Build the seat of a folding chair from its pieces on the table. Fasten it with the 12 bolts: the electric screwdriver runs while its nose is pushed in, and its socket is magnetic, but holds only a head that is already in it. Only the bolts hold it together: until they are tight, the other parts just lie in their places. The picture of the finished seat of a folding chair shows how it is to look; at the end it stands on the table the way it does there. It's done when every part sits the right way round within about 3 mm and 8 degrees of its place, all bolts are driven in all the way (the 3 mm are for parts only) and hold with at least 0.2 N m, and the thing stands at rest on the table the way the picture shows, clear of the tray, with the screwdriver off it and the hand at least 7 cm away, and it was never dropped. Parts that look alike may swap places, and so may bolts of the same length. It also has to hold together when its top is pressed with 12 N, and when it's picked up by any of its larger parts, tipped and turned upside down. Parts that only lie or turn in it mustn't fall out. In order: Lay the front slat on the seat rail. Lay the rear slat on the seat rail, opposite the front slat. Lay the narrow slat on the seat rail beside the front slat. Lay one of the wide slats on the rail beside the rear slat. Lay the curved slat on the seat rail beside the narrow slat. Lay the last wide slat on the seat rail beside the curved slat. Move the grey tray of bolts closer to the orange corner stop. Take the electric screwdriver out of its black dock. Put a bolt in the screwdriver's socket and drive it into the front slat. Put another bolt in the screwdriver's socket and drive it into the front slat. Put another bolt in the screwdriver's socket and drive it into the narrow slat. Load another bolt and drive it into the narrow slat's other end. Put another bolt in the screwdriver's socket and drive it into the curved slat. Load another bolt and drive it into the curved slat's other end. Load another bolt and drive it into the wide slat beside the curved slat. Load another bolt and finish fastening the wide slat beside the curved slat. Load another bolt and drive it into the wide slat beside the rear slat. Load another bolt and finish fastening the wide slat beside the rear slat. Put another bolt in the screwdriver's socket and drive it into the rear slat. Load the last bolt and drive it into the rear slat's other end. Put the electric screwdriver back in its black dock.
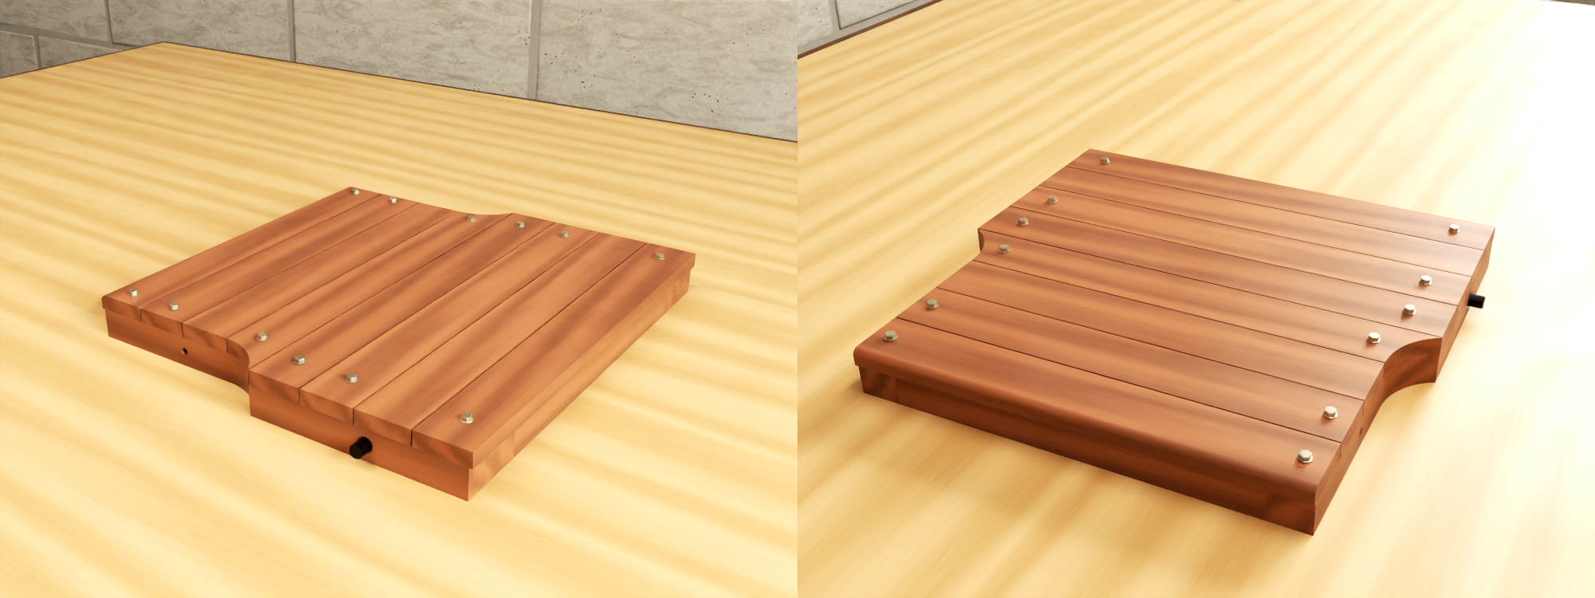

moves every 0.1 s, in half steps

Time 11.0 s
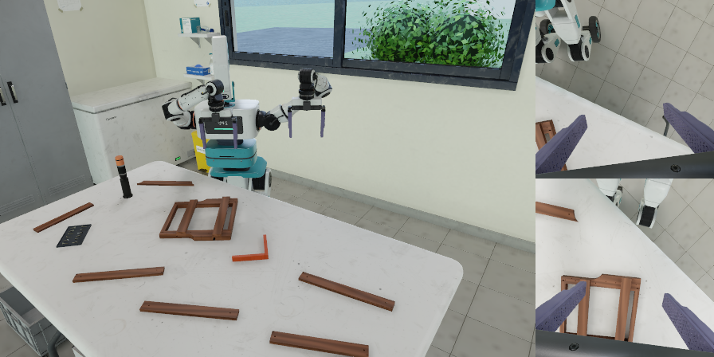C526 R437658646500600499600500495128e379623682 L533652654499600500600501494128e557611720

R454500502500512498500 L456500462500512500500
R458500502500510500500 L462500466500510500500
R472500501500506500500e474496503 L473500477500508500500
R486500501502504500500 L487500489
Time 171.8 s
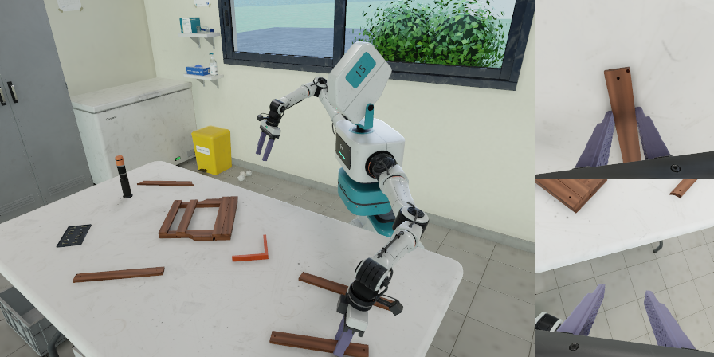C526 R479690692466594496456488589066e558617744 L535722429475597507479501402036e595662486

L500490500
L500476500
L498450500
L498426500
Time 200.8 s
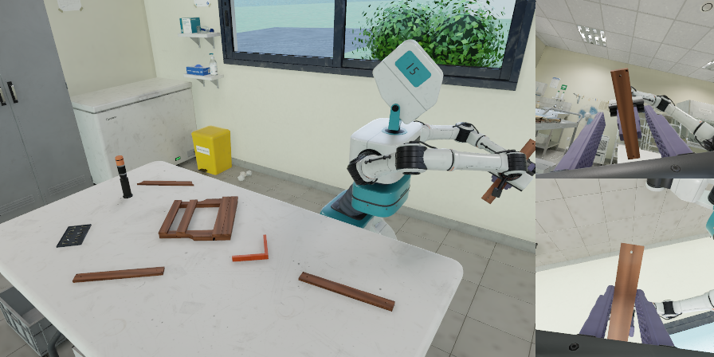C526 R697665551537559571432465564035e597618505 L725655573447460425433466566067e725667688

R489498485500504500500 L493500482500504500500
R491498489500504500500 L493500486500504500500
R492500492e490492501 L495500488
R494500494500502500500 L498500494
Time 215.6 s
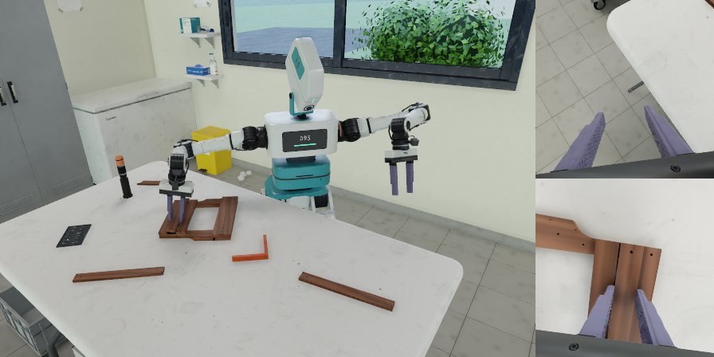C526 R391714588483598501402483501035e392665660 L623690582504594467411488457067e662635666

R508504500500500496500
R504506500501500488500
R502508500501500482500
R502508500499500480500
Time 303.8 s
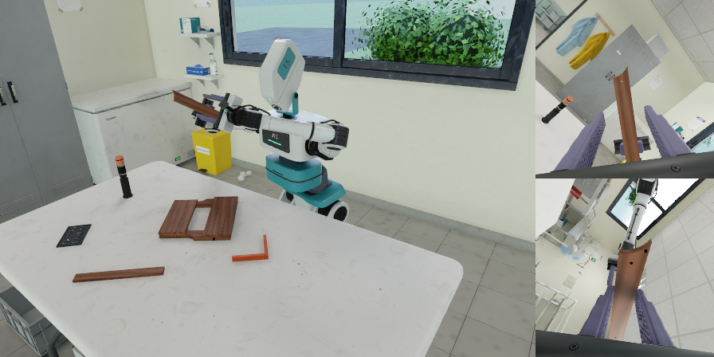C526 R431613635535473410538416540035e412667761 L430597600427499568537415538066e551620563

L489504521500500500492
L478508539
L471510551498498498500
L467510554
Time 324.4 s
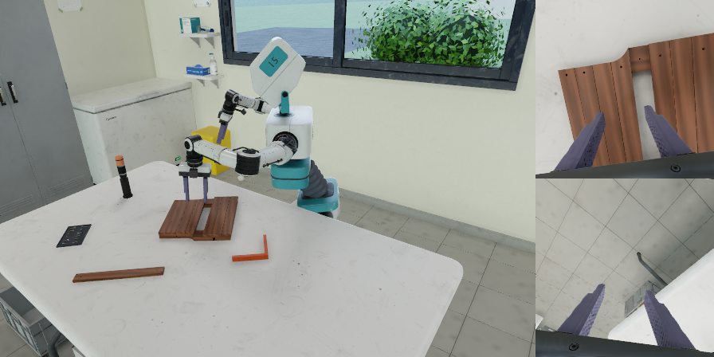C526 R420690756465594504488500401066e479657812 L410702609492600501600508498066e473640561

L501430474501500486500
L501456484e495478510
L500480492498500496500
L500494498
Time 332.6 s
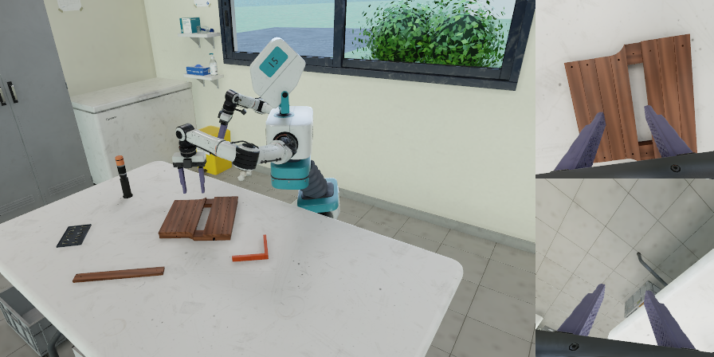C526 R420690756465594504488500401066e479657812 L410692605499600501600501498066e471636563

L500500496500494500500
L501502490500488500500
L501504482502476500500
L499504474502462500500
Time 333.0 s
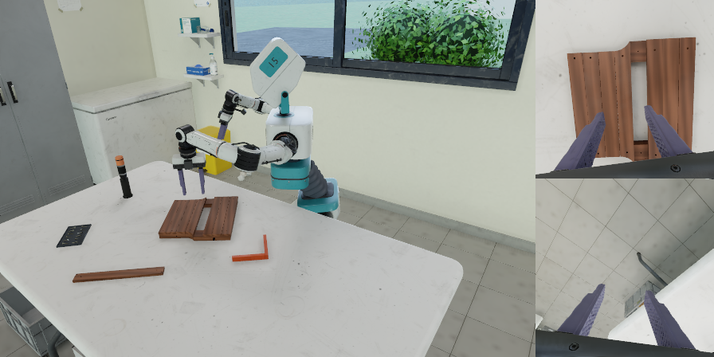C526 R420690756465594504488500401066e479657812 L410692602499600502599501512066e472637562

L500504468502452500500
L498506466502446500500
L498506464502444500500
L498508464500446498500
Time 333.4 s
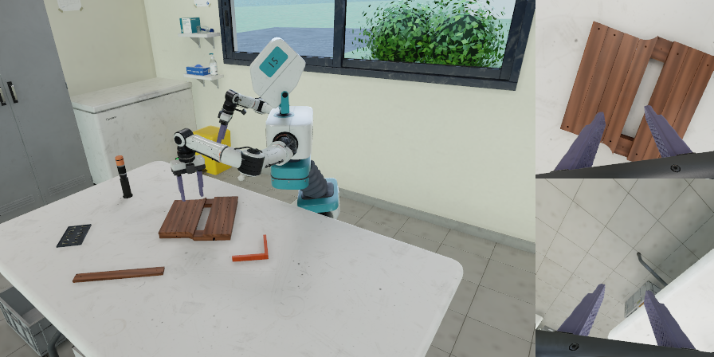C526 R420690756465594504488500401066e479657812 L409693595498600503586500550066e476640559

L498506466500446498500
L500506464502446500500e515506491
L500506464502446500500
L498506464502446498500
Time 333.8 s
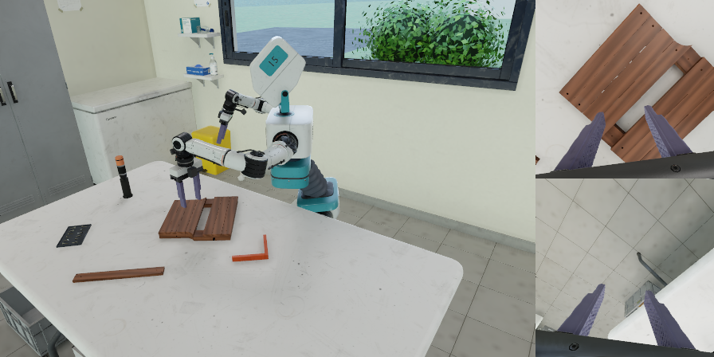C526 R420690756465594504488500401066e479657812 L409695587498600504559498581066e479642557

L498506464502446498500
L500504464502446500500
L500506464502444500500
L500506466502444498500
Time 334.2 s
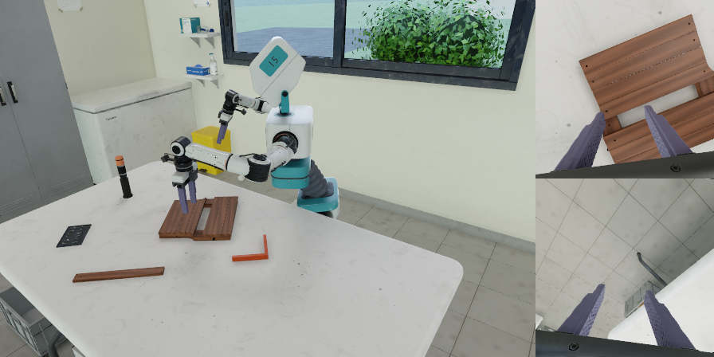C526 R420690756465594504488500401066e479657812 L409696579498600505520496598066e481645556

L500506464502446498500
L498506464502446498500
L498506464502446498500
L500506464502446498500
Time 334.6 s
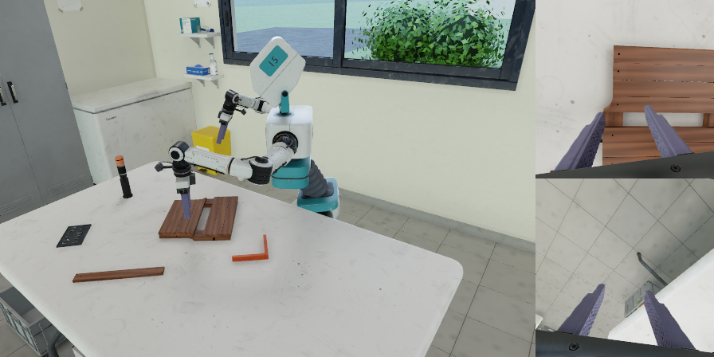C526 R420690756465594504488500401066e479657812 L409697571497600506479494598066e483647555

L500504462502446498500
L500504462502446496500
L500506464502446496500
L500508464502446498500
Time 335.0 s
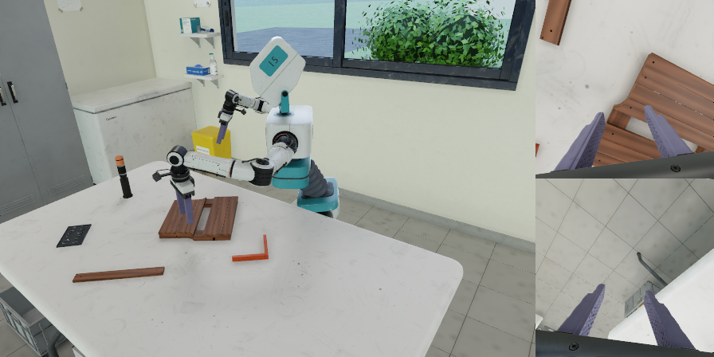C526 R420690756465594504488500401066e479657812 L409698563497600507441493581066e484648555

L500506464502446500500
L496506464502446500500
L492506464504446504500
L486506465504446508500
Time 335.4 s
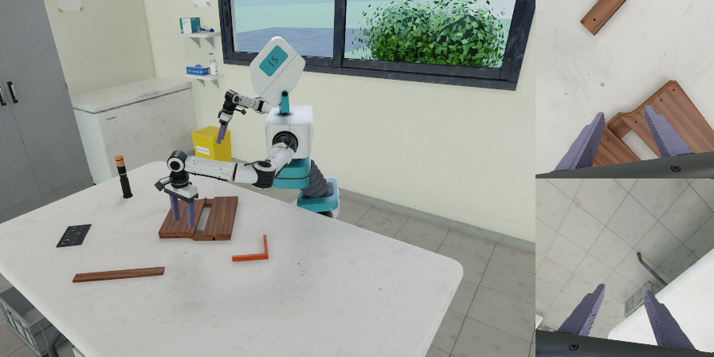C526 R420690756465594504488500401066e479657812 L408700555493599508414490550066e486650554

L484506465503448510500
L482506467503448512500
L482506467505448514500
L482506467505448516500
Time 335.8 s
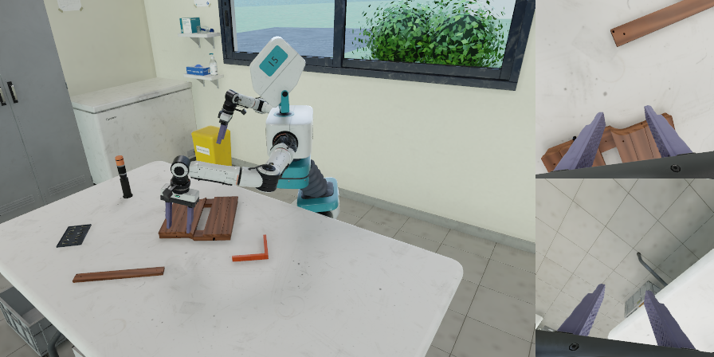C526 R420690756465594504488500401066e479657812 L404701548481598506403480512066e489653553

L482506465507448516500
L482504465509448515500
L482504465513450515500
L480504465513450517500e514522497
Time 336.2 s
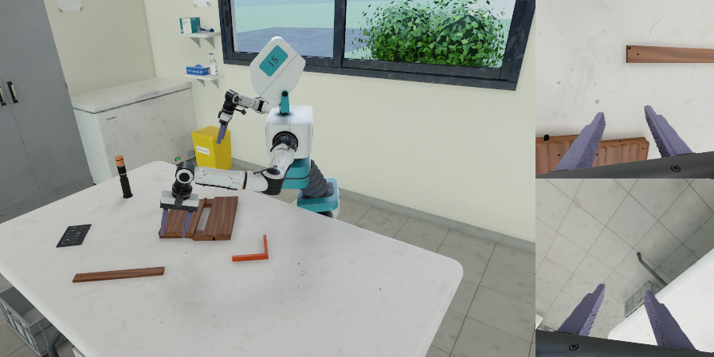C526 R420690756465594504488500401066e479657812 L400702540468595504409470472066e493656552

L480504465515450517500
L480502465517450517500
R500498500 L480502465519452517500
L482504465519452517500
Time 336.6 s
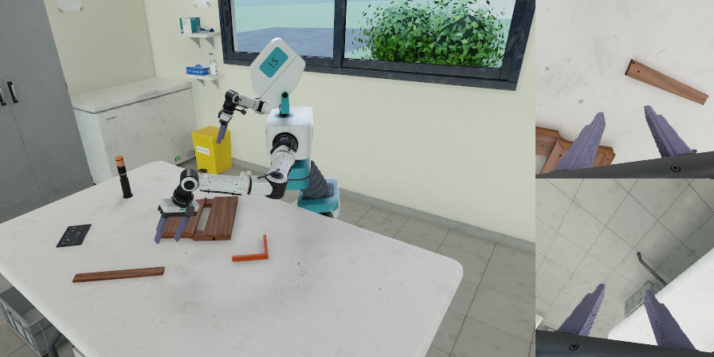C526 R420690756465594504488500401066e479658812 L395703533455589502430466437066e496659552

L482504465521452517500
L480502465523454517500e510518501
Re502496500 L480502465523456519500
L482502465525456519500e510514501
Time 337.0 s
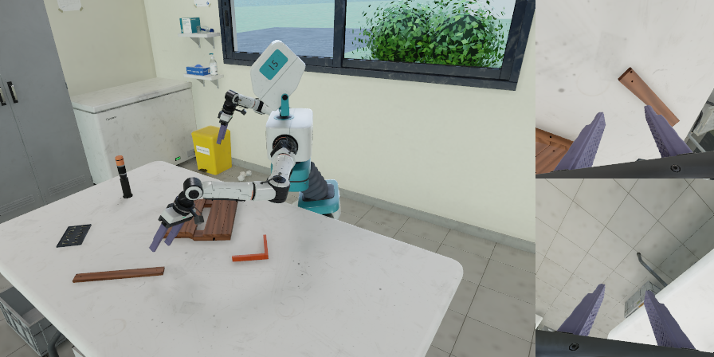C526 R420690756466594504488500401066e479658812 L391704525444583499461473412066e498663551

Re500496500 L482502465527456519500
L482502467529458520500
L484510465529460518500
L484502467527462517500
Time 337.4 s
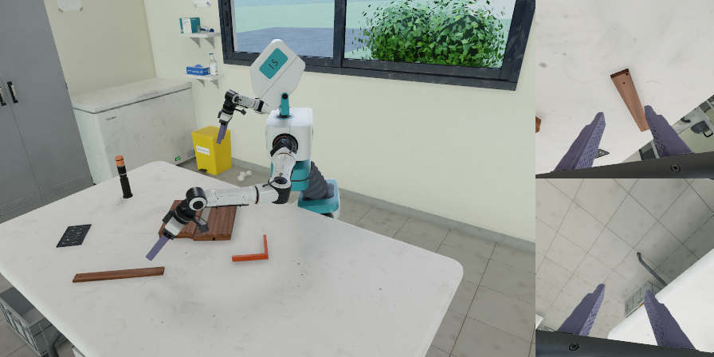C526 R420690756466594504488500401066e479657812 L387704517433575497494491401066e499664551

L487502473523470513500
L491502482515480511500
L495500490508490506500
hold
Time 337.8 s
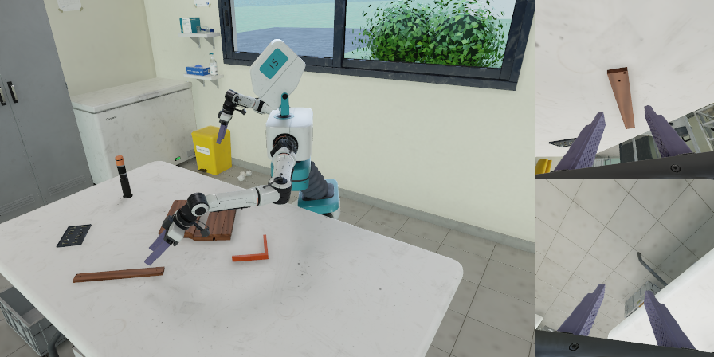C526 R420690756465594504488500401066e479657812 L385704514429570496507501400066e500665551

hold
L500500500500500500500
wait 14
L492508500
L484516501500500500492
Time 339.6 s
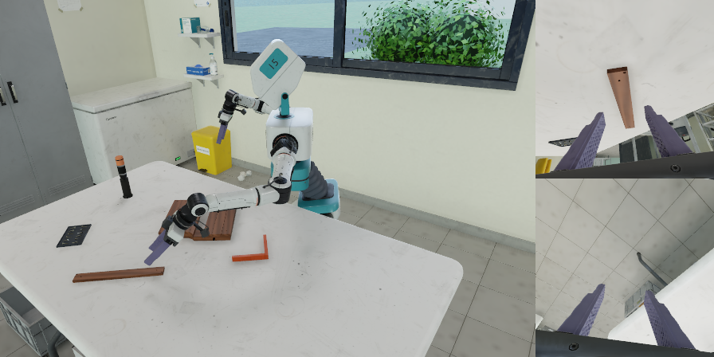C526 R420690756465594504488500401066e479657812 L385705514429570496507501400066e499664551

L468526500
L456538500
L450544499498498500500
L452544495
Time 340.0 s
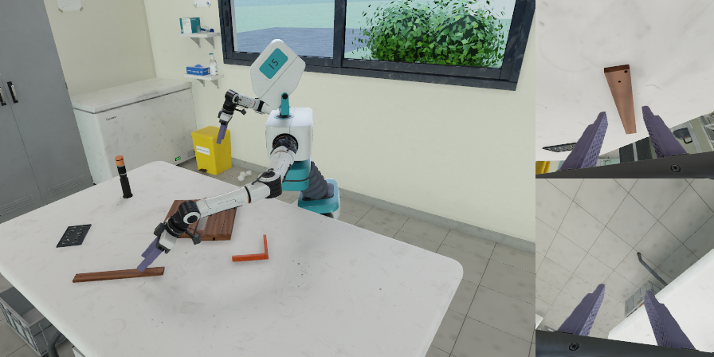C526 R420690756465594504488500401066e479657812 L376713514429571495508501400058e490658553

L458538498
L464532498e449500515
L474522499
L484514499
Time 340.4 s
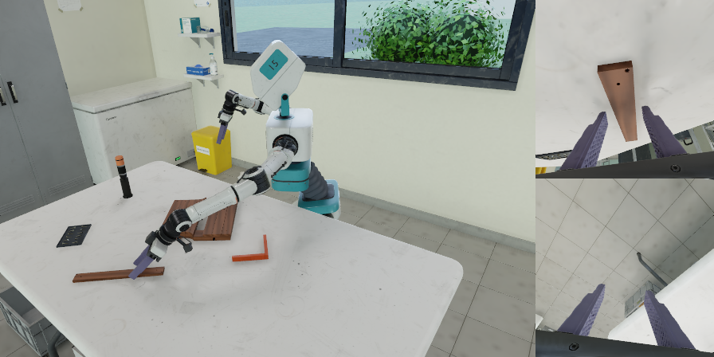C526 R420690756465594504488500401066e479658812 L368720513429571495508501400058e479657556

L492504500
hold
hold
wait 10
L500502500500500500462
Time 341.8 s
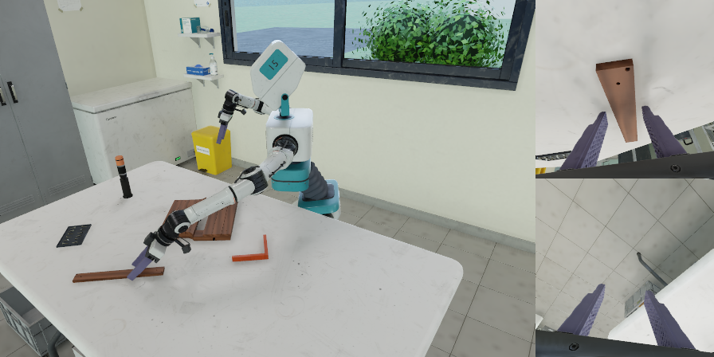C526 R420690756465594504488500401066e479658812 L367720513429570495508501400058e478657556

hold
hold
hold
hold
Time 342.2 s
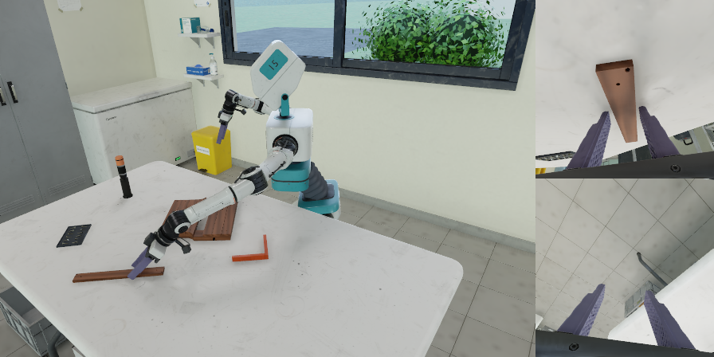C526 R420690756465594504488500401066e479658812 L367721513429570494508501400038e477657557

hold
L500500500
hold
hold
L500492500
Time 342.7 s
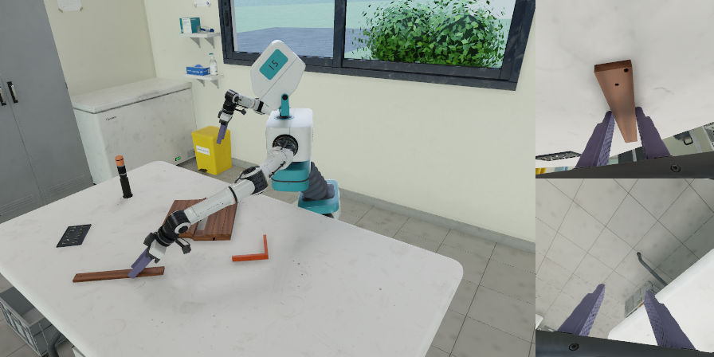C526 R420690756465594504488500401066e479658812 L367721513429570495508501400035e477657556

L500482498
L500458498
L500430500
L500412502
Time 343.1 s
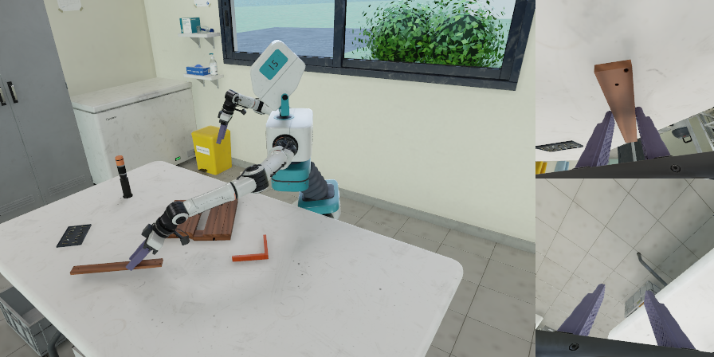C526 R420690756465594504488500401066e478658812 L367709513429571495508501400035e479655556

L502406500
L500420498
L498440498
L498466500
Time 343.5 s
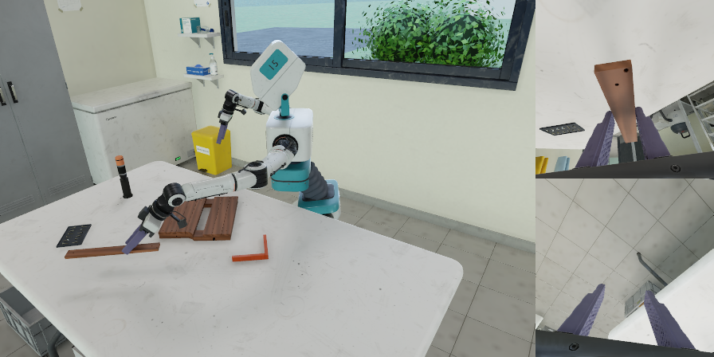C526 R420690756465594504488500401066e478658812 L367694513429571495508501400035e479651556

hold
L498498500
hold
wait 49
R500498498 L500498502
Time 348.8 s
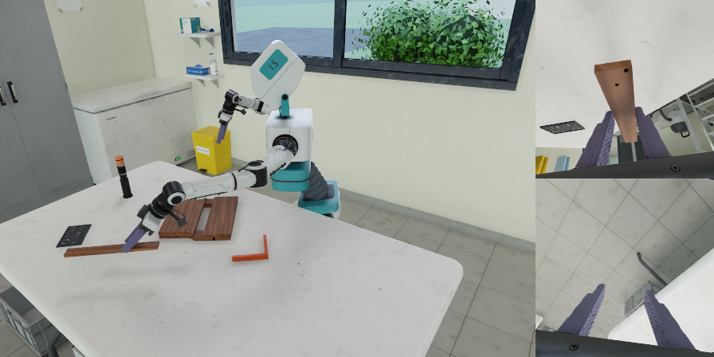C526 R420690756465594504488500401066e479658812 L367693513429571495508501400035e479651556

R498490494494498498500e502488502 L495498512500506500500
R495480484486494495500 L491498526498512502500e498496500
R492466470476490493500e502478500 L482496545494522502500
R488452455466486490500 L475494563492532504500e492506504
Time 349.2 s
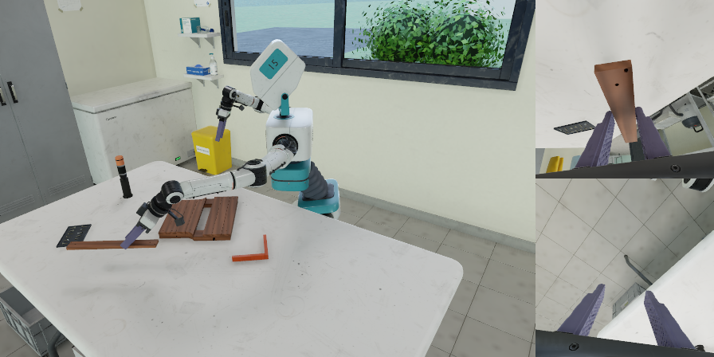C526 R418684751470595490493487401066e478656812 L364692520428570502496498400035e479650557

R485430443459484488500 L467486586490540505500
R485426435453480486500e473492481 L467490600488546505500
R484420431451478485500 L466486610490548507500e484496507
R483424435451480485500e467496472 L472488613489548509500
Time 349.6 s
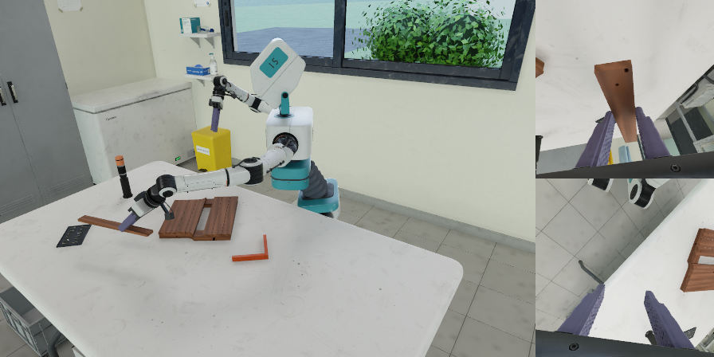C526 R415668737485587454504454411066e473653807 L358690542429567520463488408035e475649558

R483424435451480485500 L476494613489550511500
R485416435451480487500 L478488617491550514500
R487420437451480487500 L484492613491548516500
R487420437450482489500 L488492616493548518500
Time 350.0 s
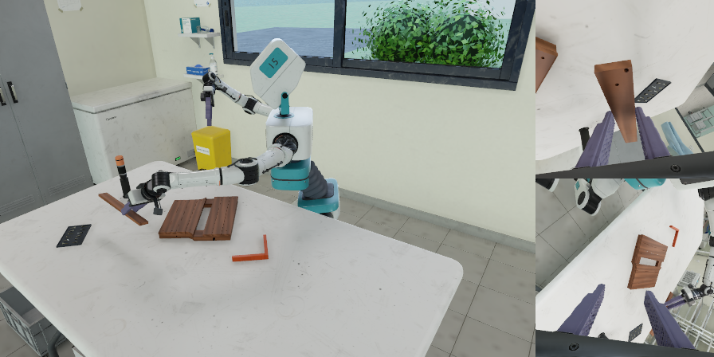C526 R412649724502565424509424435066e465653799 L353688568433562541434476429035e471649560

R489426443454484490500 L496490614495548520500
R488434453460486490500 L500488616495546520500
R492454468472490493500 L504488618495546522500
R495472480482494497500 L508490617497546524500
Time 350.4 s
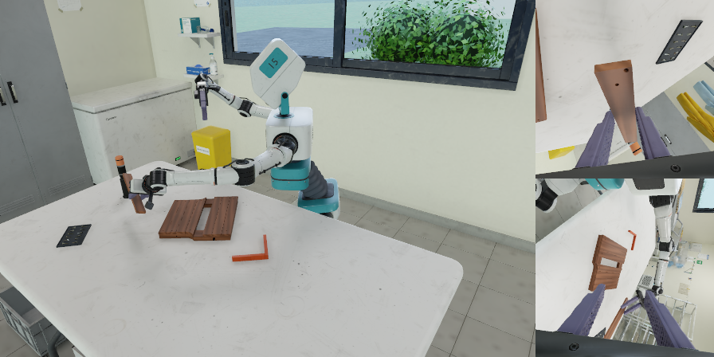C526 R410637715513543411509410458066e458654791 L353686593442554561418462457035e468651562

R499486490490498497500 L514490613501546526500
L518490611501546528500
R500500500500500500500 L520488609502544530500
L524486609504542532500
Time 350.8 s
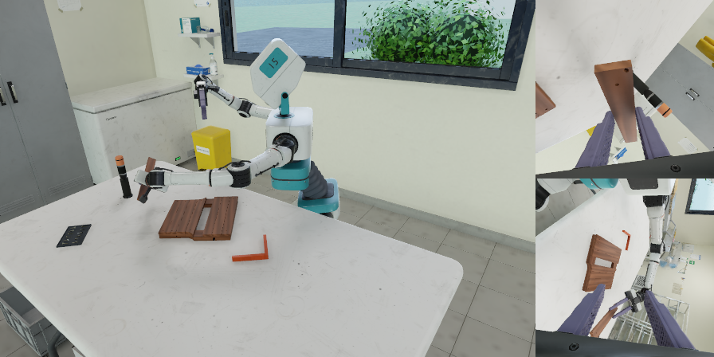C526 R410636714514541410509409460066e457654789 L357683618455542579419444484035e463654564

L529482606508540534500e481512513
L535478604510540535500
L539472598512538537500
L545468594514536539500
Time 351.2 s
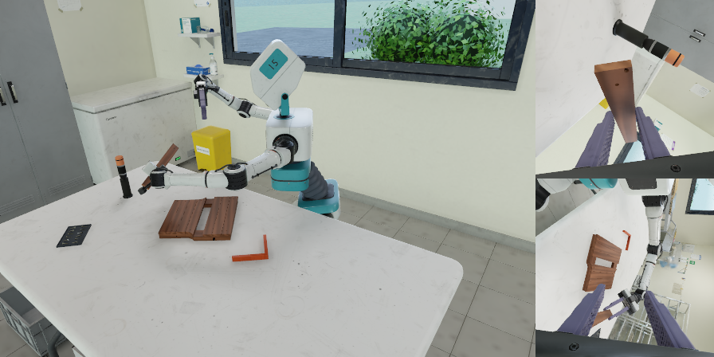C526 R410636714514541410509409460066e457655789 L365678640471526592435424501035e460657567

L547464591518534539500
L549462589520532539500
L550460583524528541500
L548456575528526542500
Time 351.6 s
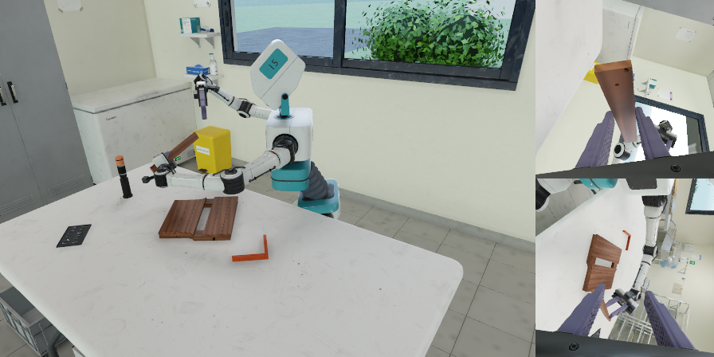C526 R410636714514541410509409460066e457655789 L376670658489504599461408499035e456663569

L549452567530522542500
L551450561532518540500
L551450551534514540500
L550450543536510538500e491528516
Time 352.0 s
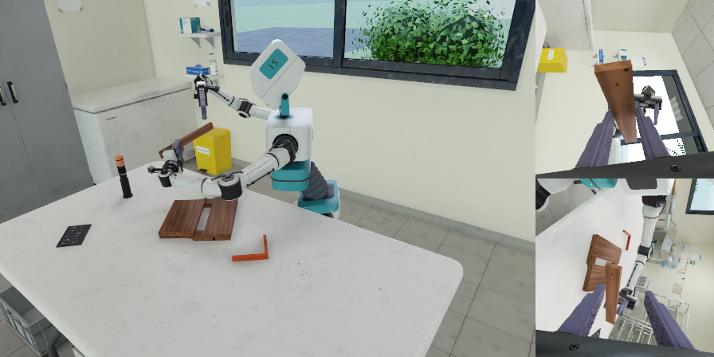C526 R410636714514541410509409460066e457655789 L387659671504479598490403479035e453670573

L542454534532506534500
L535458526529504528500
L523470515521502519500
L513482511513500511500
